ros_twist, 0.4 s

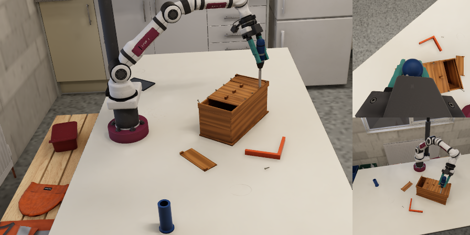R 563 65 283, 33 -37 -87, -75 -67 0, 33. Camera 363 -1603 975, -8 87 -49, 100 5 -8

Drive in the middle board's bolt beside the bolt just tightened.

twist: {linear: {x: -0.049, y: -0.069, z: 0.026}, angular: {x: 0.00, y: 0.02, z: -0.52}}
gripper: {position: 0.000}
